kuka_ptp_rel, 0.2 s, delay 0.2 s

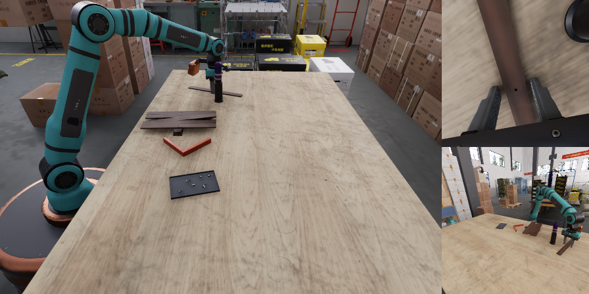R joints -31 23 90 0 67 -117, 743 415 12, 0 1 -100, -52 -85 -1, 42. Base. Camera 601 -898 572, 10 81 -58, 99 -14 -1

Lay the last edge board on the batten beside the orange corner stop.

PTP_REL {A1 0.00, A2 -0.02, A3 -0.14, A4 -0.03, A5 0.24, A6 0.01}
GRIP(39.1)
